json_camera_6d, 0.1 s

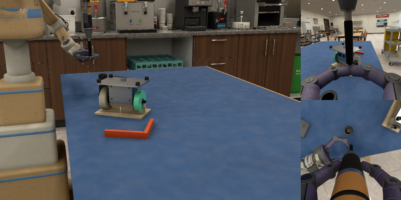R -264 -325 1373, 1 96 27, 2 27 -96, 30, tips 0 -23 146, 0 23 146. L -261 -181 1411, 44 25 -86, -90 13 -42, 0, tips 0 6 129, 0 -4 129. Base. Camera 1139, 0 -96 -27
{"right": {"position": [-0.264, -0.325, 1.373], "rotation": [1.000, -0.019, 0.016, 0.020, 0.271, -0.962], "gripper": 0.030, "thumb": [0.000, -0.023, 0.146], "index": [0.000, 0.023, 0.146]}, "left": {"position": [-0.261, -0.181, 1.411], "rotation": [-0.005, -0.961, -0.277, -0.896, 0.127, -0.425], "gripper": 0.000, "thumb": [0.000, 0.006, 0.129], "index": [0.000, -0.004, 0.129]}, "base": [0.000, 0.000, 0.000]}

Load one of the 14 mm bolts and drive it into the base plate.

{"right": {"position": [-0.265, -0.325, 1.373], "rotation": [1.000, -0.017, 0.017, 0.021, 0.276, -0.961], "gripper": 0.015, "thumb": [0.000, 0.002, 0.135], "index": [0.000, -0.012, 0.129]}, "left": {"position": [-0.261, -0.181, 1.410], "rotation": [-0.004, -0.961, -0.278, -0.896, 0.127, -0.425], "gripper": 0.000, "thumb": [0.000, 0.001, 0.126], "index": [0.000, 0.004, 0.124]}, "base": [0.000, 0.000, 0.000]}
